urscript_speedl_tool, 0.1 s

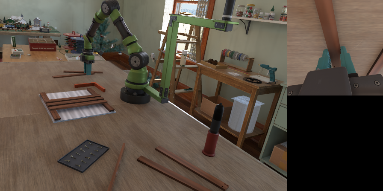R -324 436 1468, 0 100 0, -63 0 78, 25. Camera 476, 4 36 93, 99 -11 0

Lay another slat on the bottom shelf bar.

speedl(in_tool([0.164, -0.081, -0.063, -0.01, 0.02, -0.94]), a=5)
rq_move(255)
